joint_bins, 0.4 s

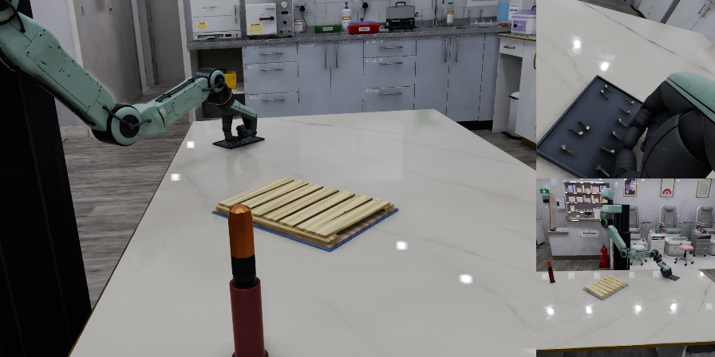R joints -110 35 71 1 -67 11, -206 684 15, -15 0 -99, -20 98 3, 0, tips 22 45 129, 24 68 131, 8 52 89, -13 49 79. Torso joints 528. Base. Camera 1287 -96 445, -82 48 -32, 52 85 -5

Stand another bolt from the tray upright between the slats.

126 129 123 129 131 127 1 128 128 128 128 128 128 128 128 128 128 128 128 128 128 128 128
